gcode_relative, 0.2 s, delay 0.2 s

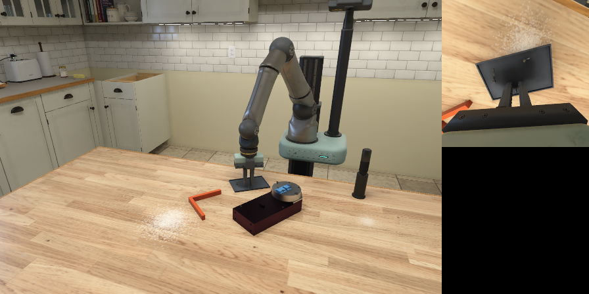R 509 -161 21, 6 3 -100, -40 91 0, 13. Base. Camera 1518 95 608, -87 -32 -38, -34 94 -2

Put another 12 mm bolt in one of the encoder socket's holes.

G91 G1 X-0.3 Y0.0 Z-2.3
